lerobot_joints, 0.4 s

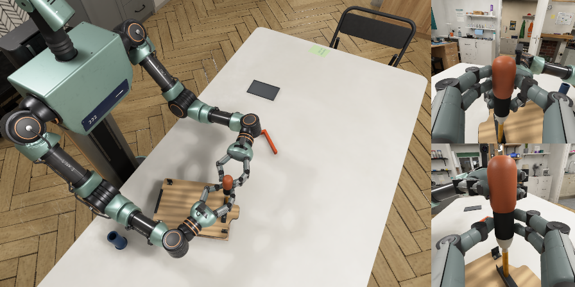R joints 30 2 68 89 -80 9, 619 -24 205, 19 98 -2, 98 -19 -1, 22, tips 0 -19 144, 12 21 146, -12 20 146. L joints 33 -2 71 87 -81 15, 621 -8 253, 15 -99 0, -99 -15 3, 27, tips 0 23 144, 12 -21 146, -12 -21 146. Torso joints 671. Base. Camera 833 -365 1088, -32 46 -83, 86 51 -5
{"right_j1.pos": 29.8, "right_j2.pos": 2.0, "right_j3.pos": 68.2, "right_j4.pos": 89.3, "right_j5.pos": -80.0, "right_j6.pos": 8.5, "right_grip.pos": 18, "right_thumb_x.pos": 0.0, "right_thumb_y.pos": -18.8, "right_thumb_z.pos": 143.9, "right_index_x.pos": 11.5, "right_index_y.pos": 20.8, "right_index_z.pos": 146.3, "right_middle_x.pos": -11.5, "right_middle_y.pos": 20.4, "right_middle_z.pos": 146.3, "left_j1.pos": 33.0, "left_j2.pos": -1.7, "left_j3.pos": 70.7, "left_j4.pos": 86.7, "left_j5.pos": -80.9, "left_j6.pos": 15.1, "left_grip.pos": 21, "left_thumb_x.pos": 0.0, "left_thumb_y.pos": 22.8, "left_thumb_z.pos": 144.5, "left_index_x.pos": 11.5, "left_index_y.pos": -21.3, "left_index_z.pos": 146.1, "left_middle_x.pos": -11.5, "left_middle_y.pos": -21.2, "left_middle_z.pos": 146.1, "t1.pos": 671.2, "forward.pos": 0.0, "left.pos": 0.0, "turn_left.pos": 0.0}

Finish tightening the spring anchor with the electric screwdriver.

{"right_j1.pos": 32.9, "right_j2.pos": 2.1, "right_j3.pos": 63.4, "right_j4.pos": 90.0, "right_j5.pos": -83.5, "right_j6.pos": 6.8, "right_grip.pos": 21, "right_thumb_x.pos": 0.0, "right_thumb_y.pos": -22.2, "right_thumb_z.pos": 144.1, "right_index_x.pos": 11.5, "right_index_y.pos": 23.7, "right_index_z.pos": 146.5, "right_middle_x.pos": -11.5, "right_middle_y.pos": 23.3, "right_middle_z.pos": 146.6, "left_j1.pos": 30.2, "left_j2.pos": -2.3, "left_j3.pos": 75.5, "left_j4.pos": 84.8, "left_j5.pos": -77.6, "left_j6.pos": 17.3, "left_grip.pos": 9, "left_thumb_x.pos": 0.0, "left_thumb_y.pos": -9.4, "left_thumb_z.pos": 128.0, "left_index_x.pos": 11.5, "left_index_y.pos": 4.3, "left_index_z.pos": 135.7, "left_middle_x.pos": -11.5, "left_middle_y.pos": 3.8, "left_middle_z.pos": 135.1, "t1.pos": 671.1, "forward.pos": 0.0, "left.pos": 0.0, "turn_left.pos": 0.0}
